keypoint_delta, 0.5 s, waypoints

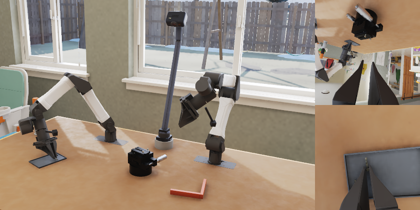R -487 711 1508, 28 93 -22, -60 0 -80, 8. L 115 493 1388, -80 60 -2, 3 0 -100, 17. Camera 728, 1 28 96, 100 -2 0

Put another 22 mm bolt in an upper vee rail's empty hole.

R499489500500499496506499504 L500500500
